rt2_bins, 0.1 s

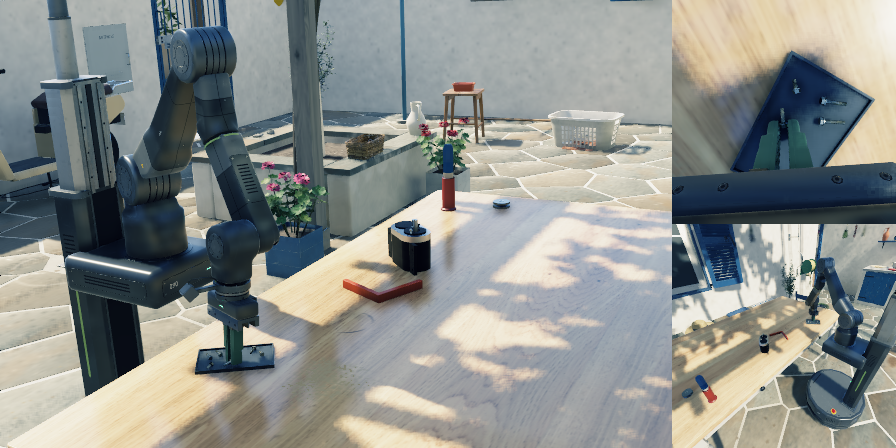R 480 -241 777, -3 -7 -100, -94 33 0, 8. Base. Camera 1391 -1274 1441, -52 80 -29, 85 53 -5

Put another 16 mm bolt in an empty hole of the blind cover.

0 128 128 134 128 128 128 255 128 128 128
